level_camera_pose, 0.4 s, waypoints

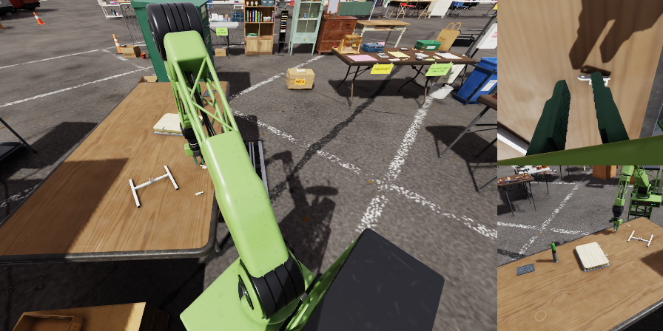R -285 764 784, 0 100 1, 98 0 22, 26. Base. Camera 790, 0 71 71, 100 0 0
R429691446500600501598500522026 B500500500

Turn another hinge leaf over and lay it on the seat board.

R429691446500600500569500572026
